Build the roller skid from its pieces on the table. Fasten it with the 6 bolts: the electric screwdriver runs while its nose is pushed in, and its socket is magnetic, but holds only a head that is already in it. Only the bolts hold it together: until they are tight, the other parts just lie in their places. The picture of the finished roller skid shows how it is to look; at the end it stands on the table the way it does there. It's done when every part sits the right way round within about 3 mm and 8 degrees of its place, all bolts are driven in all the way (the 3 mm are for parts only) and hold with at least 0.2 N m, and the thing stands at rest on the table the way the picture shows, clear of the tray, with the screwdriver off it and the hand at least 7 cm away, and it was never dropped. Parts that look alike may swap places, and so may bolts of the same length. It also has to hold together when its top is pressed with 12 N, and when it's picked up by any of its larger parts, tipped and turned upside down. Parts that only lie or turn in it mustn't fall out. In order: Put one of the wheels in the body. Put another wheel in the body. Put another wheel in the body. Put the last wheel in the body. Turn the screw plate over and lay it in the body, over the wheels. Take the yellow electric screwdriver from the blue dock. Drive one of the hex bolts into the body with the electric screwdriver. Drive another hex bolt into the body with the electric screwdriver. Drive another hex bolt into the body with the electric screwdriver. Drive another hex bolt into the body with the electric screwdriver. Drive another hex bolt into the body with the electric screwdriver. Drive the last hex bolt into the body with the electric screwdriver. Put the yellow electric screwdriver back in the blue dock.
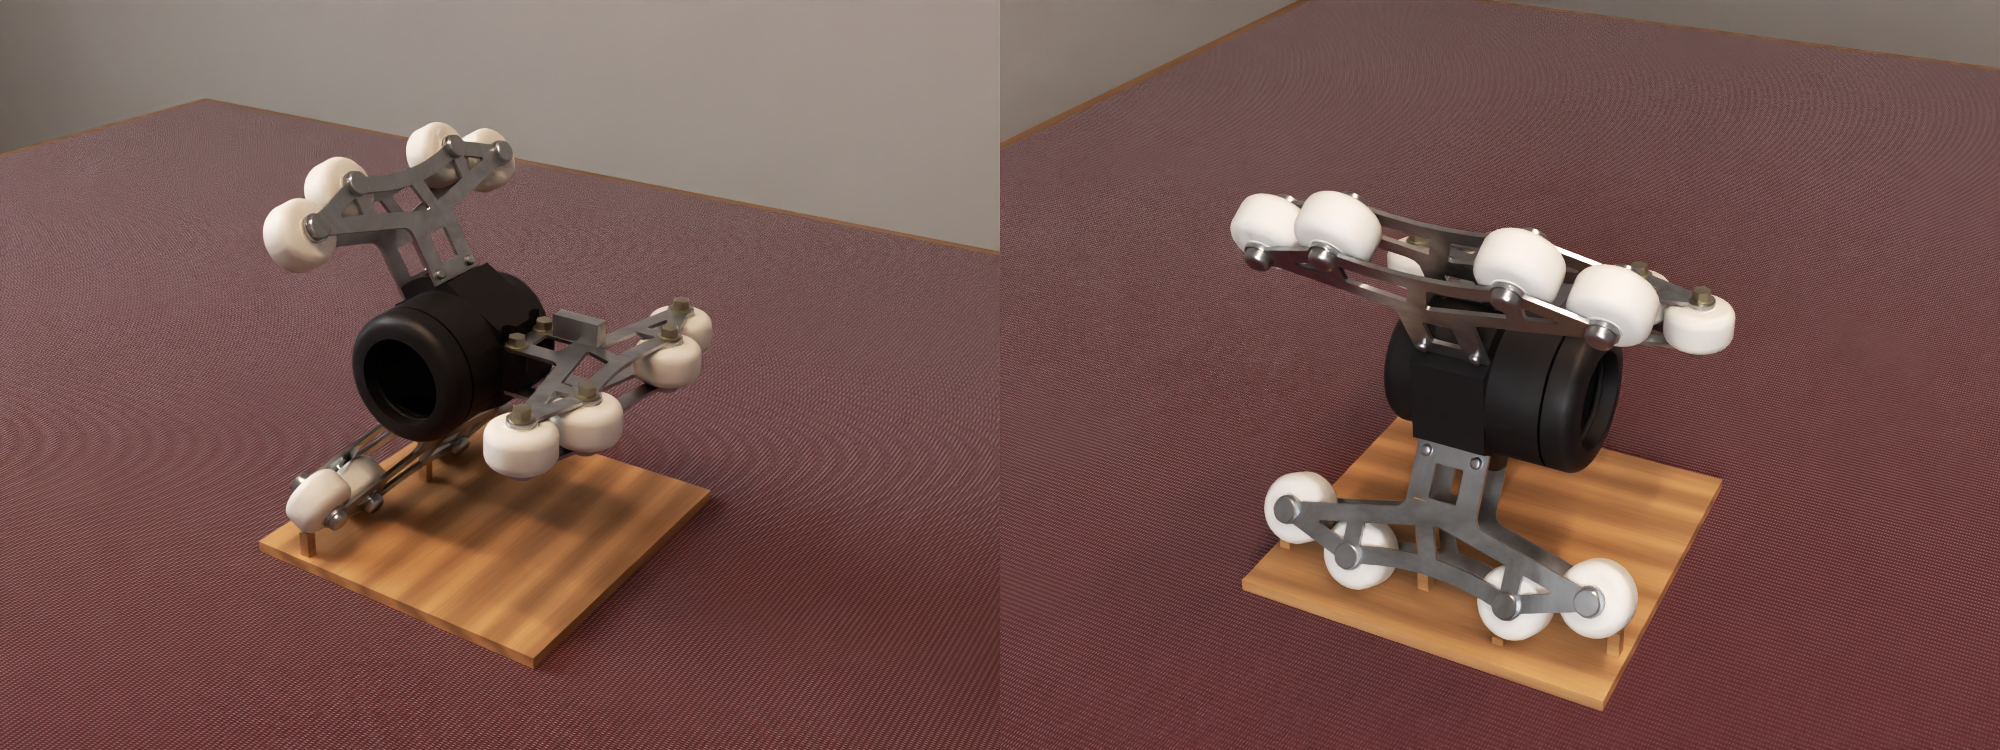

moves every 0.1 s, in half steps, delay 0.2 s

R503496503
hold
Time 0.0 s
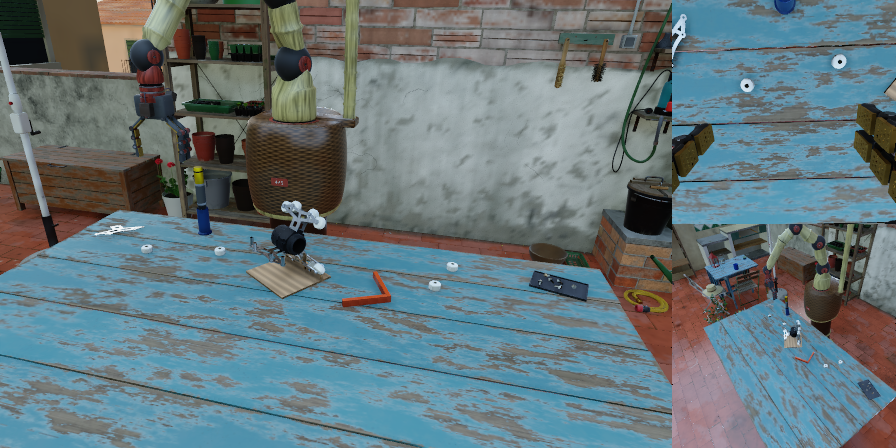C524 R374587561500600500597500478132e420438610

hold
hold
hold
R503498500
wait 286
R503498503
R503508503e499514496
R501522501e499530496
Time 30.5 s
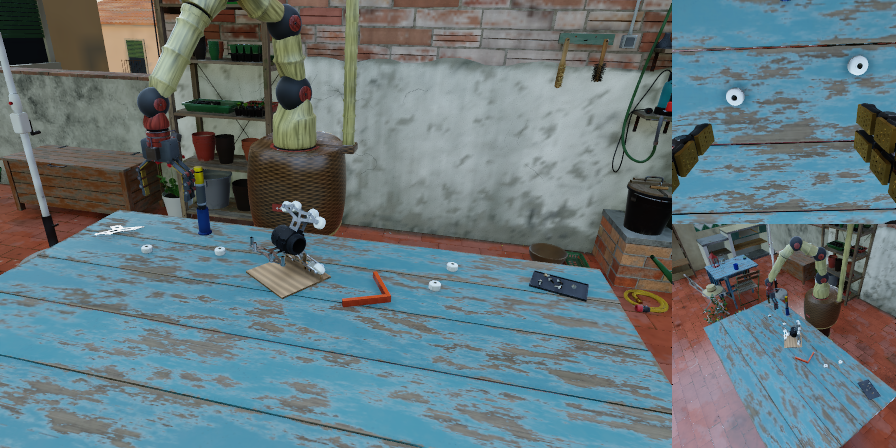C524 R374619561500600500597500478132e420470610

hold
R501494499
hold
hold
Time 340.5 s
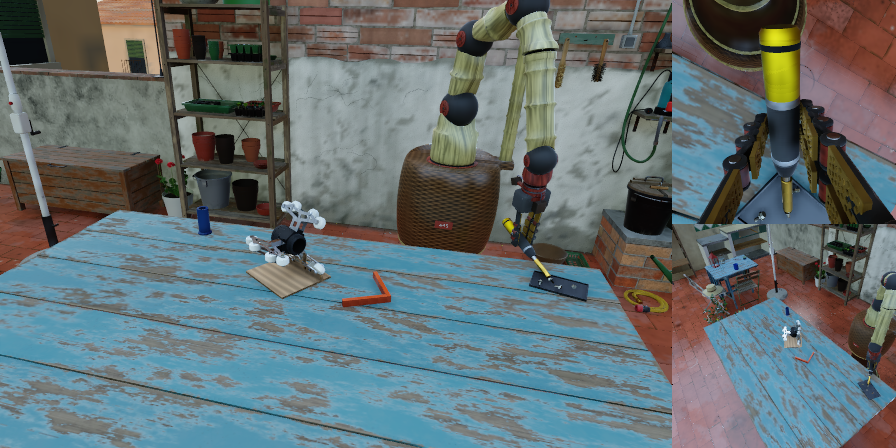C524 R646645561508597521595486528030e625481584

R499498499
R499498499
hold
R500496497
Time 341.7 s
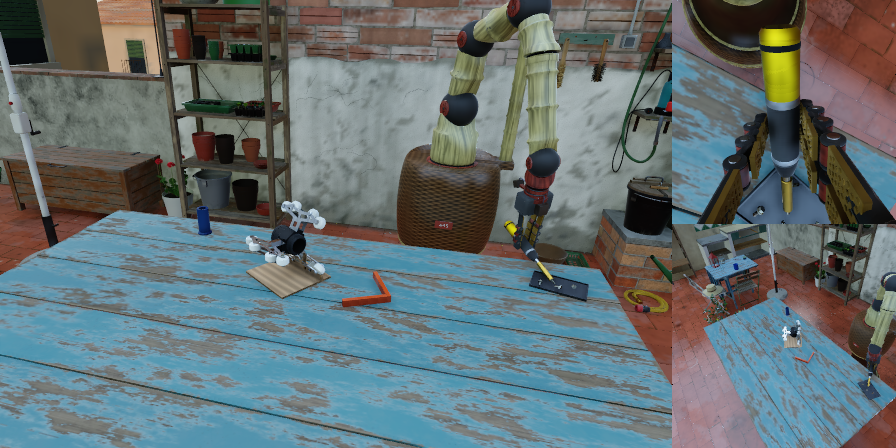C524 R647646559509598520595486528030e625482582

R501494499
R501496499
hold
R500496500
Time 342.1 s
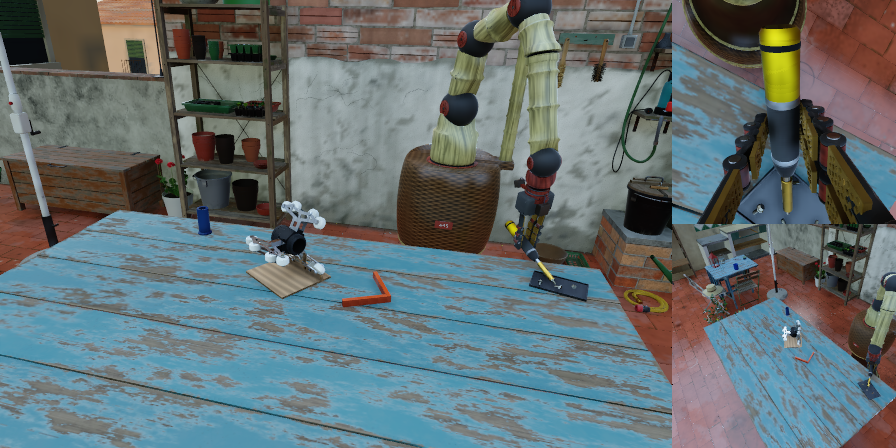C524 R647646559508597521595486528030e625482582

R500496500
R500496497
hold
R499498499
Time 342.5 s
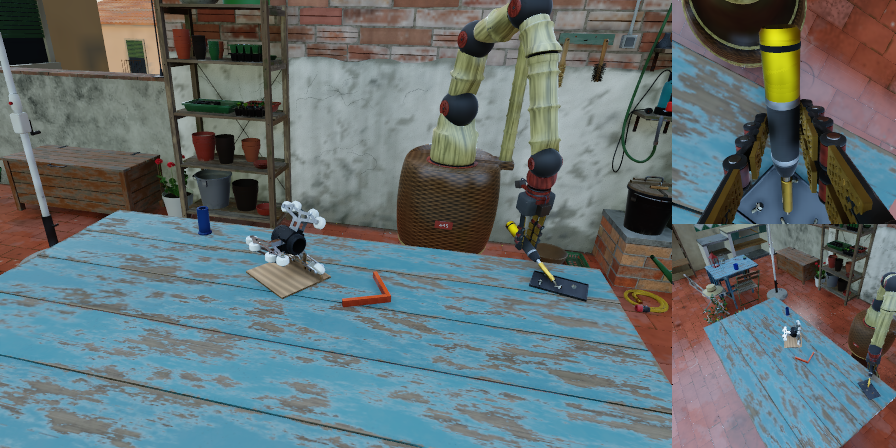C524 R647646558508597521595486528030e626483582

R499498499
R500498497
R500496497
R499492499
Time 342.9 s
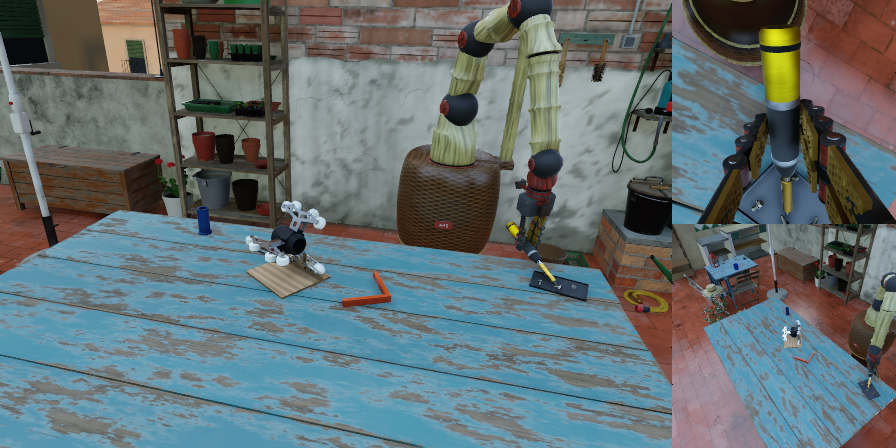C524 R647646557509598520595486528030e626483581

R500486500
R500478503
R500472503
R498474504
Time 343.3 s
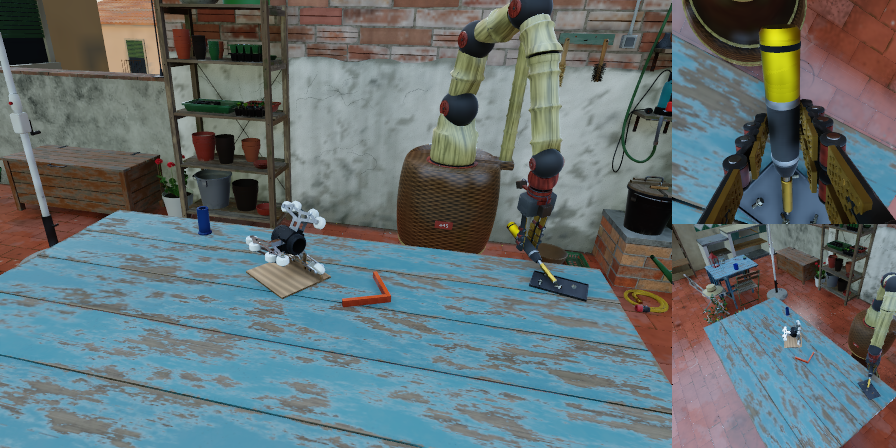C524 R648645557508597521595486528030e625482582

R498480504
R499486501
hold
hold
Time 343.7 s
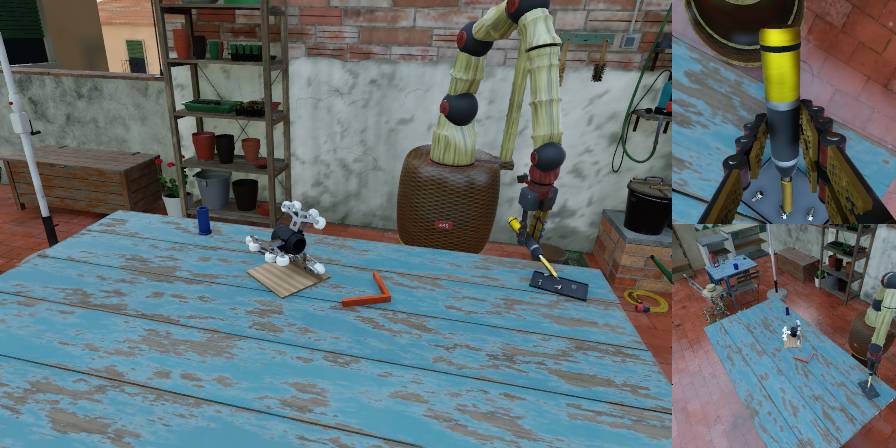C524 R648641557508597521595486528030e625479584

hold
hold
hold
hold
hold
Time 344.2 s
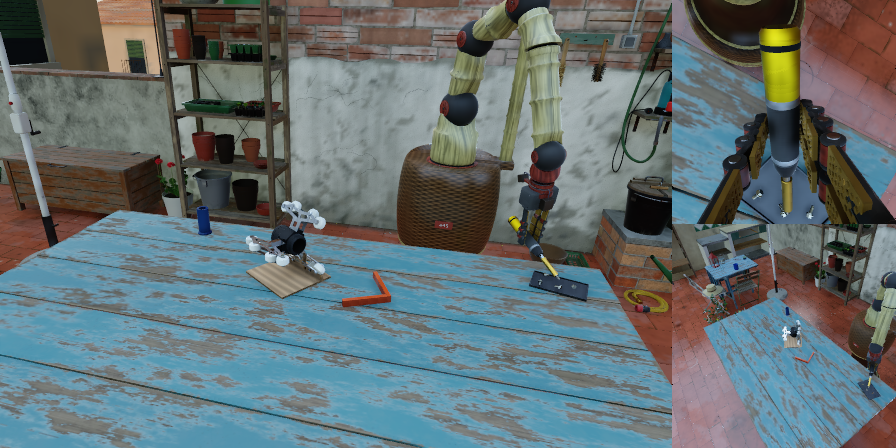C524 R648641557508597521595486528030e624479584

hold
hold
hold
hold
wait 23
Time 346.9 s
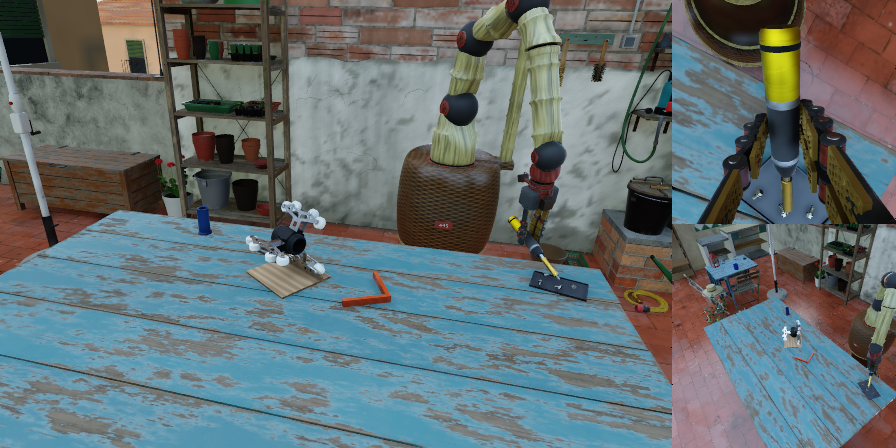C524 R648641557508597521595486528030e624479584

hold
hold
hold
hold
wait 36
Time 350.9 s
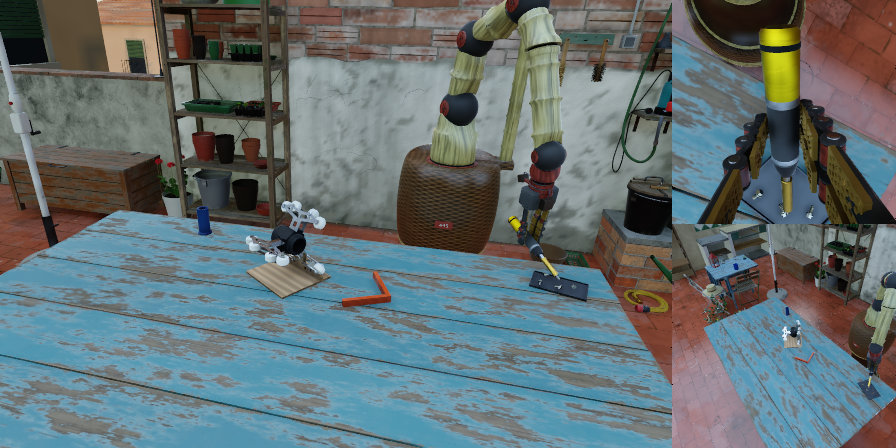C524 R648641557508597521595486528030e624479584

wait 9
R497488500
R493476498501498501500
R478458496506492503500
R456446494508488503500
R434438490510486505500
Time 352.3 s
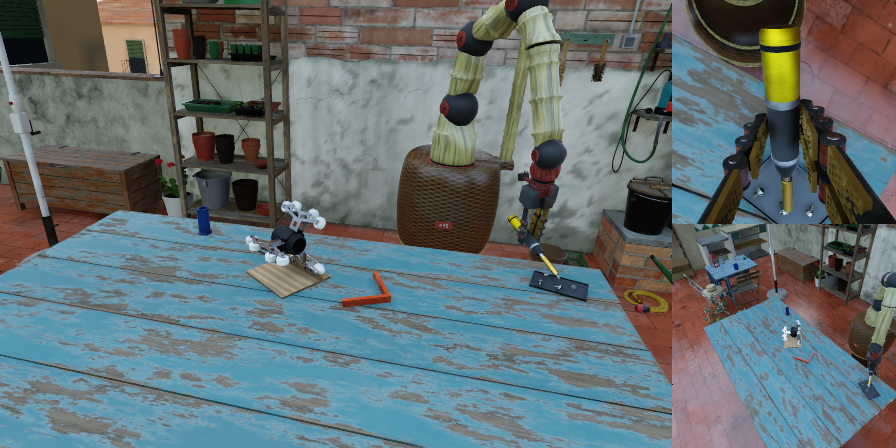C524 R647638556507597522595486529030e623477586

R418434488511486506500
R413436491511486506500
R411440492510486507500
R410442493510486507500
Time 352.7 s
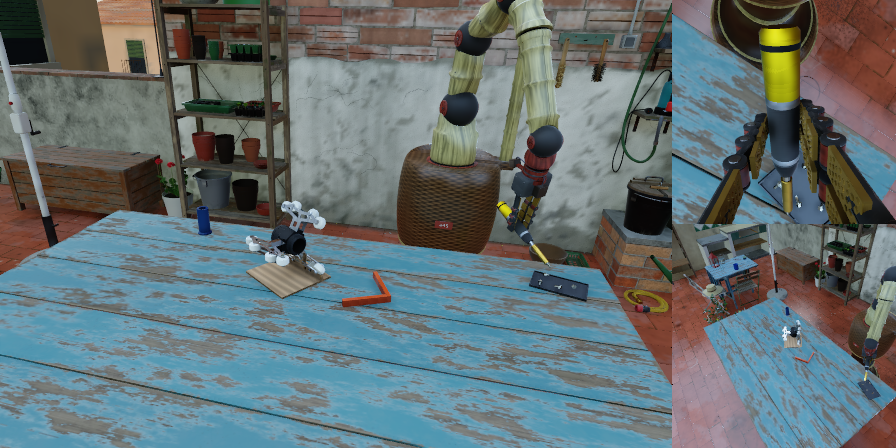C524 R632625554502595530592486537030e615471589

R410444493510484507500
R407446493511484509500
R404446493509484510500
R404446490509484510500
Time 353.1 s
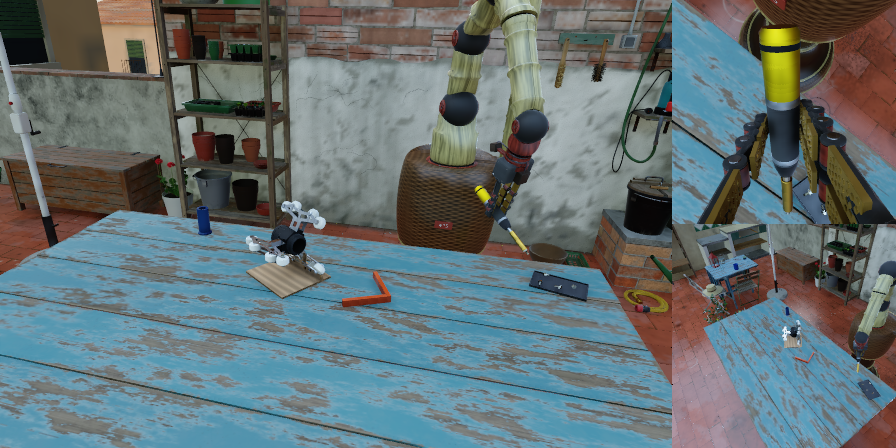C524 R612613552495593536588487546030e608468591

R406446489509484510500
R403446489509482510500
R401448490511482512500
R401448487511482512500
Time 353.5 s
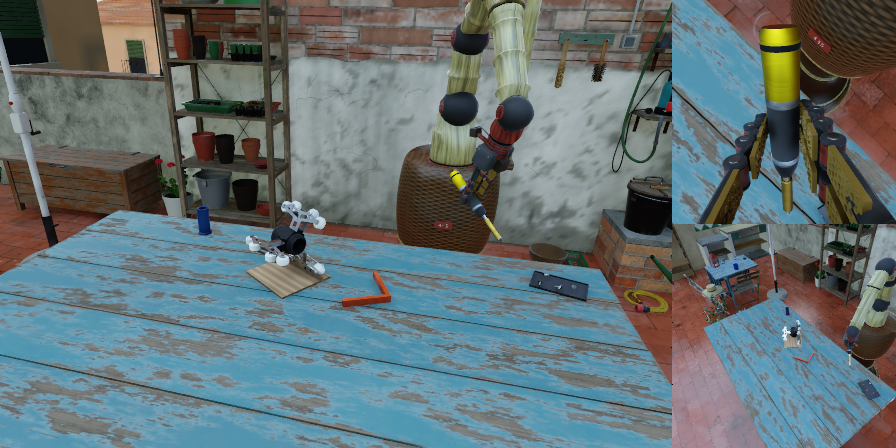C524 R591602549484590541583489555030e602466592

R402448485511482512500
R402452485511480512500
R402456485509480513500
R400456489509480513500
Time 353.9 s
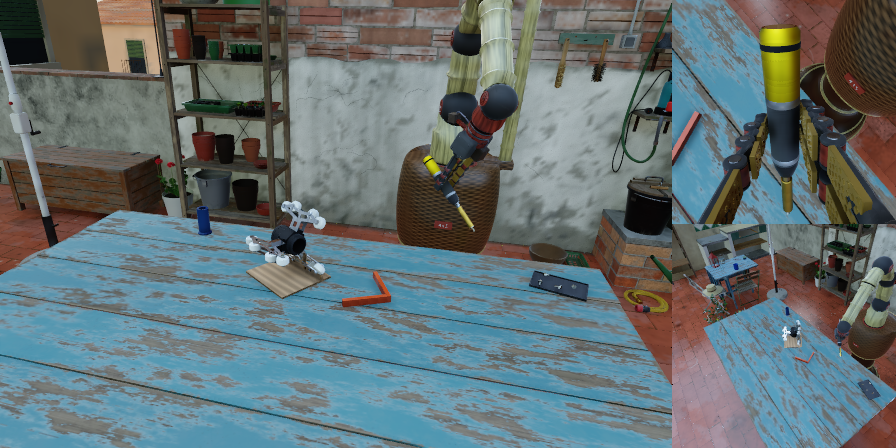C524 R570592545472585546576490565030e597465591

R401450490509480513500
R403450489509478516500
R406452486509478516500
R409454483508478514500
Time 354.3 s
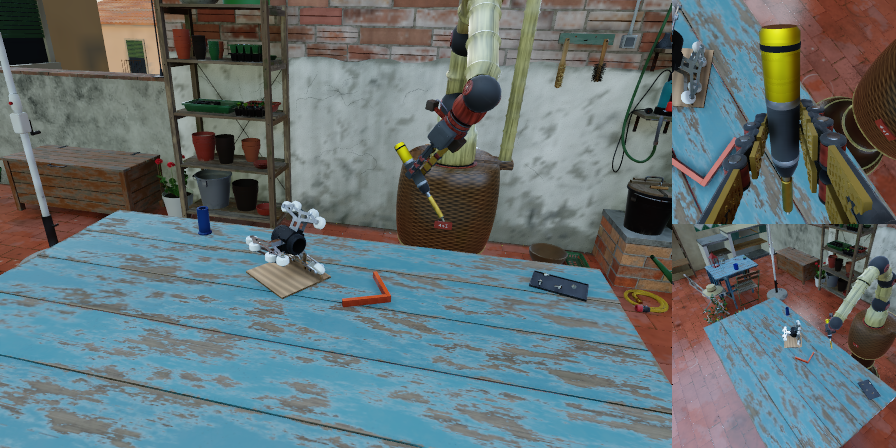C524 R548582542458578547567491574030e593465591

R410456485506480516500
R410462488506480516500
R407466490506478516500
R407468490506478516500
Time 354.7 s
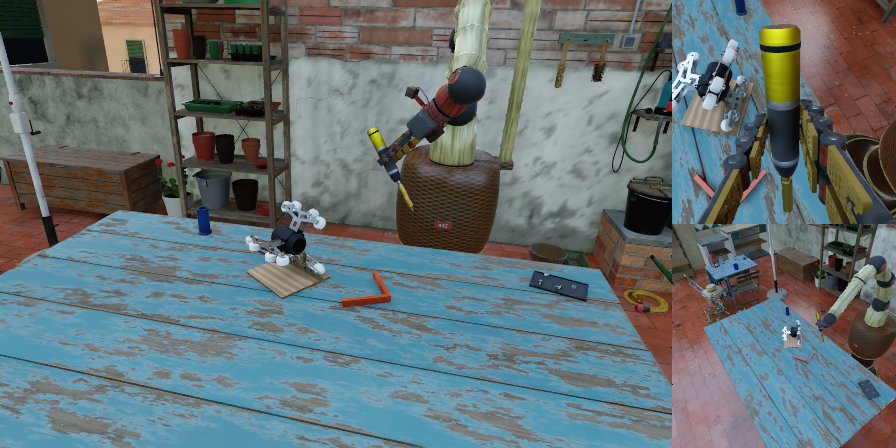C524 R528573539444570544556493583030e589465590

R410468491505478517500
R411468492505478517500
R413470494505478517500
R414474495505478517500
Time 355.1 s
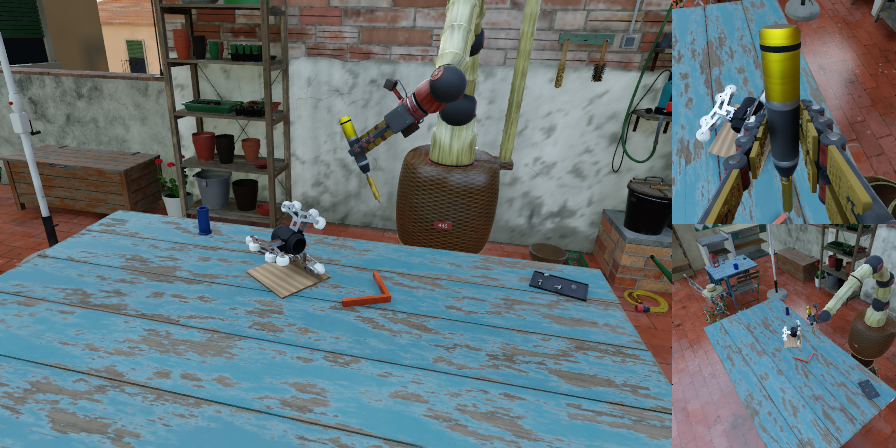C524 R508567536430561537543495590030e585466591

R417476495504478516500
R417480495502478517500
R415484496501480516500
R417490498501480516500
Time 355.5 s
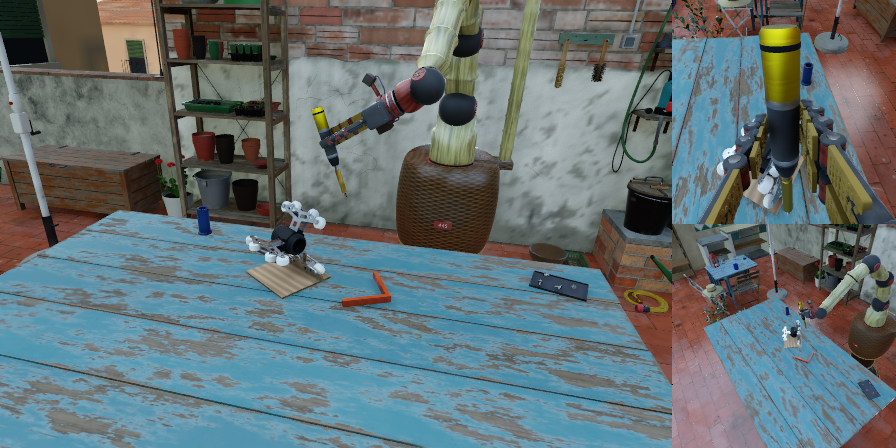C524 R489562534418551527529495596030e581467592

R418494499501480516500
R418500502501480516500
R418506502501480516500
R418518505499480514500
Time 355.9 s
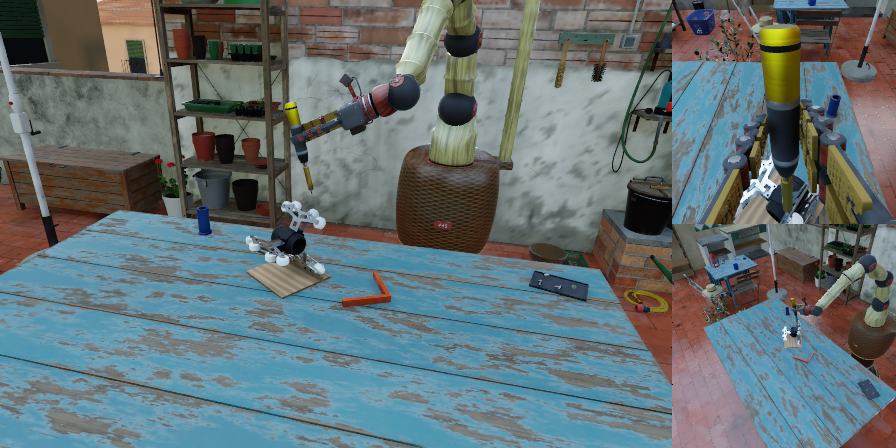C524 R470561533410541515516497599030e574469593

R421528505499482514500
R428542507499482514500
R436556507498482513500
R453568508498484513500
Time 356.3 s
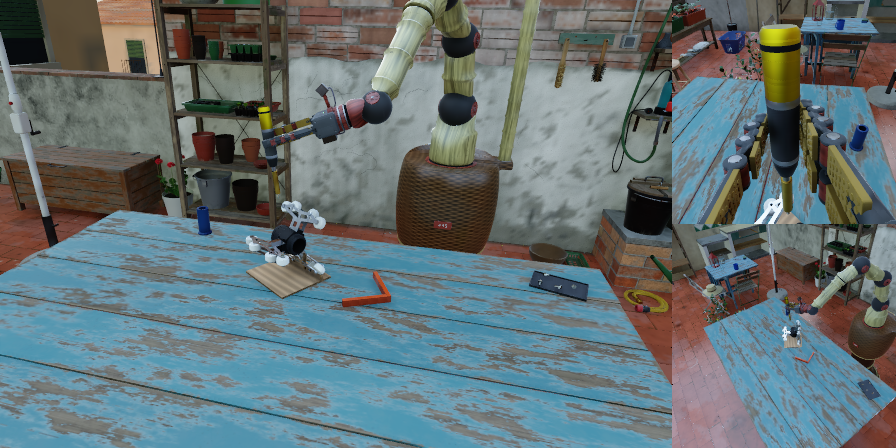C524 R452566534405531503503498600030e564476592

R469574507497486511500
R486570505497488508500
R497558503500492506500
R503538503500496503500
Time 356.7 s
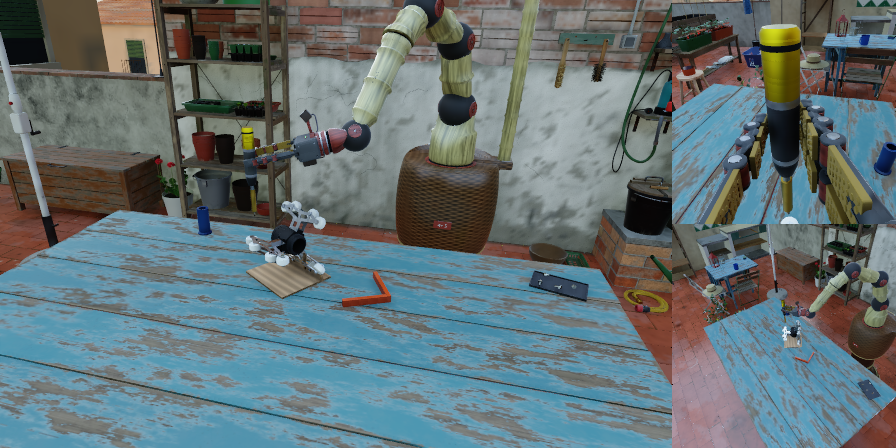C524 R442582535403523492491500600030e554488589

R503522503
R503510503
R503506503
R504502502
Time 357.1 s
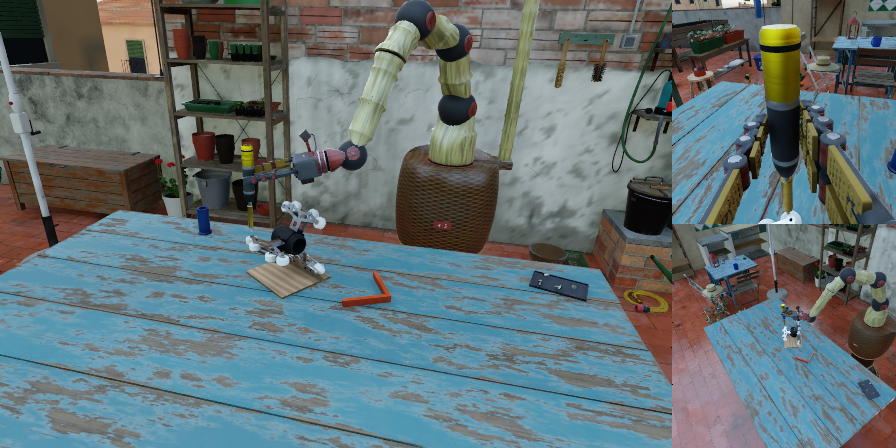C524 R441590535403522489489500599030e552492587

R503500500
R503498500
hold
hold
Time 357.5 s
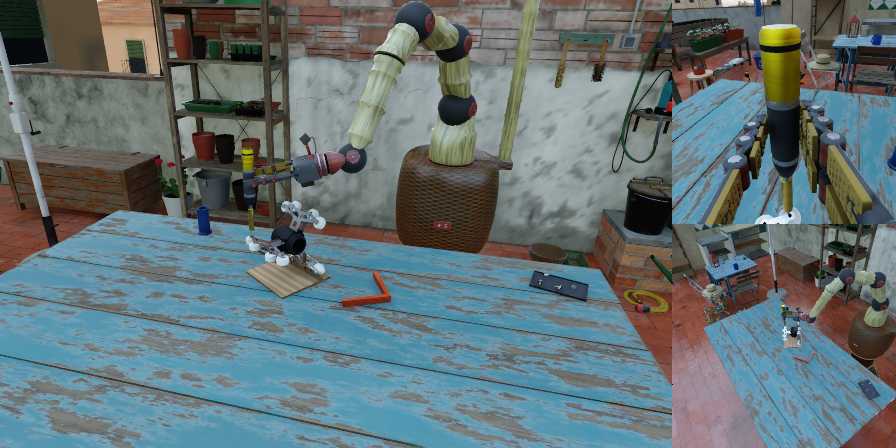C524 R441592535403522489489500599030e551493586

R503494503500500503500
hold
hold
R503494500500500500500
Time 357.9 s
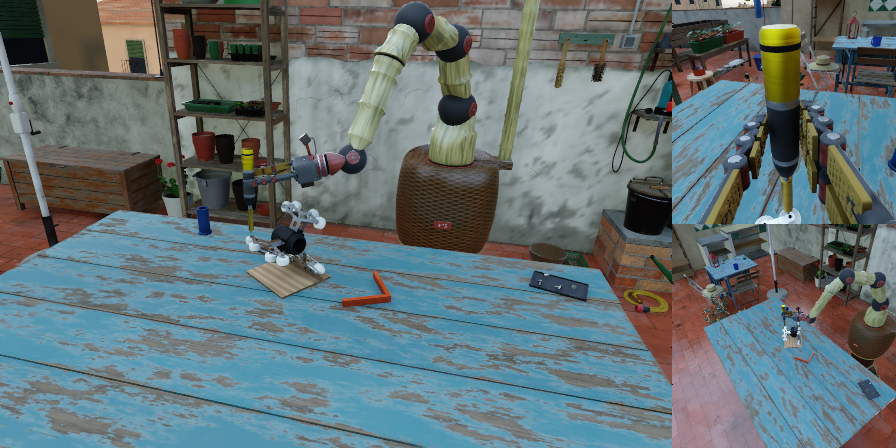C524 R441592535403521489488499599030e551493586

hold
hold
hold
hold
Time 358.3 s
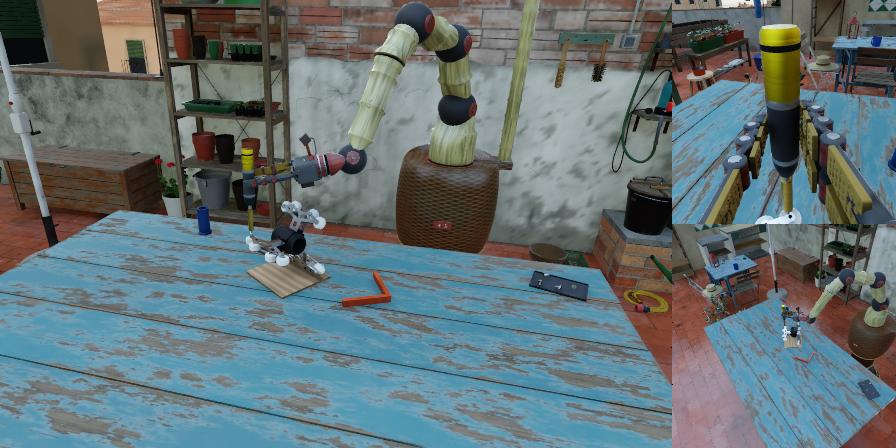C524 R441592535403521489488499599030e551493586

hold
hold
hold
hold
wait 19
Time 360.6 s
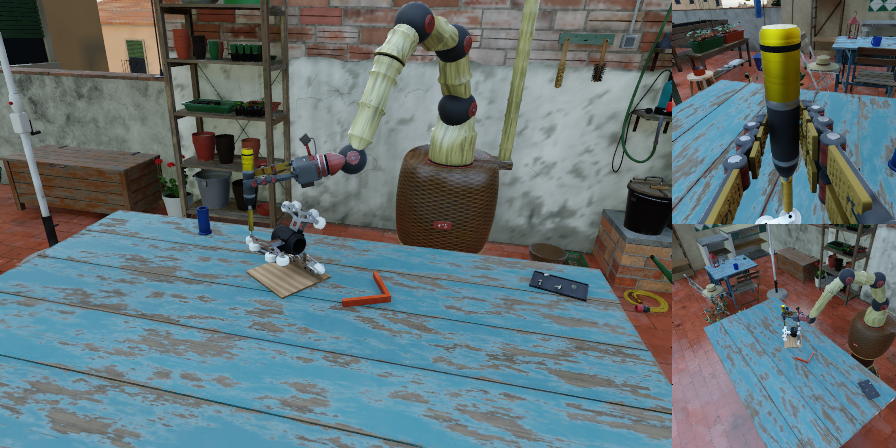C524 R441592535403521489488499599030e551493586

hold
hold
hold
hold
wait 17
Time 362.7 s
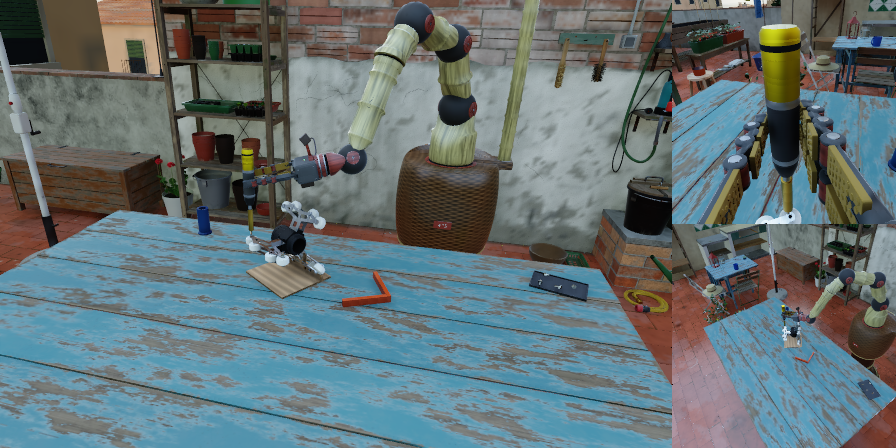C524 R441592535403521489488499599030e551493586

hold
hold
hold
hold
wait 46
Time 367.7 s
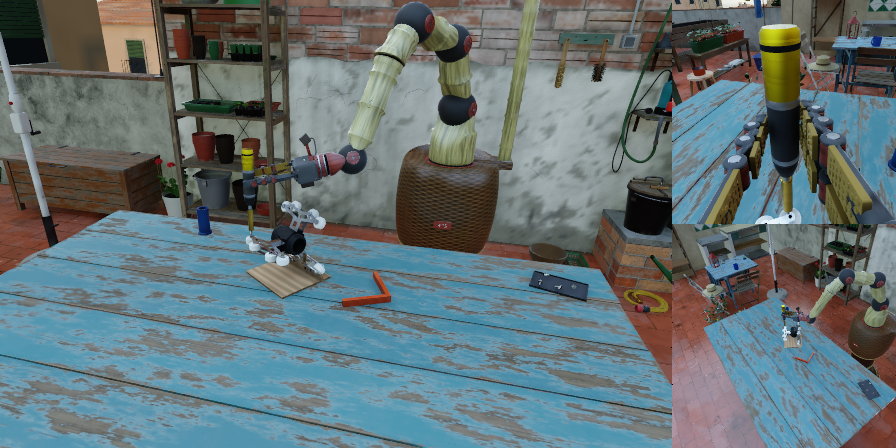C524 R441592535403521489488499599030e551493586

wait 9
R503496503
R503498506
R503500506
R503498506
R504500504
R504500504
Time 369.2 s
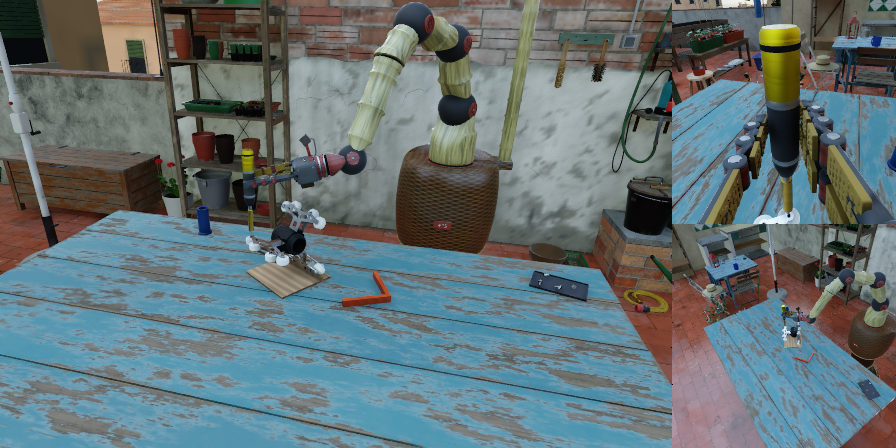C524 R441593535403521489488499599030e551494586

R506502503
R504500502
R503500500
R501502501
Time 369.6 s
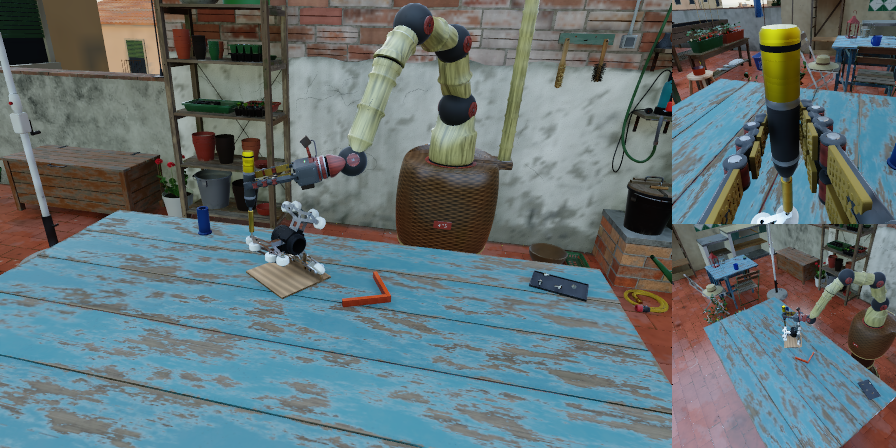C524 R441594536403521489488499599030e551494586

R501502501
R504498502
R504498502
R504500502
